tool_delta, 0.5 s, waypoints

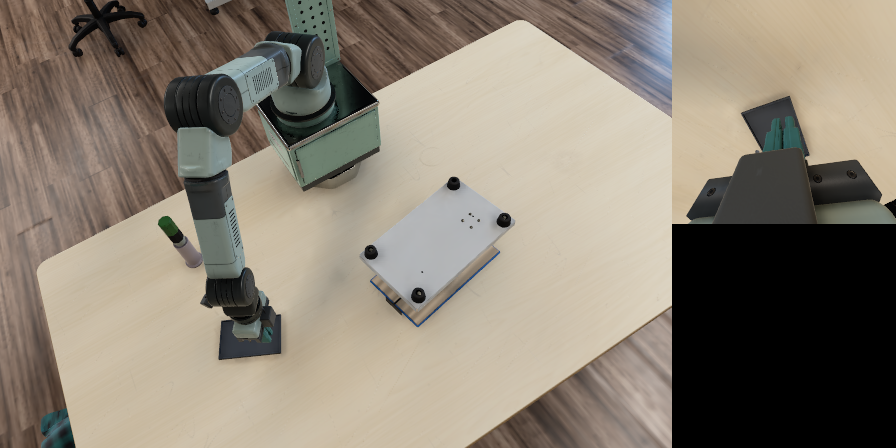R -294 1011 391, 3 100 -4, -9 -4 -100, 6. Camera 1084, -11 83 55, 99 13 0

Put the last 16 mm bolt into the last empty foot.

R662468404471528551494
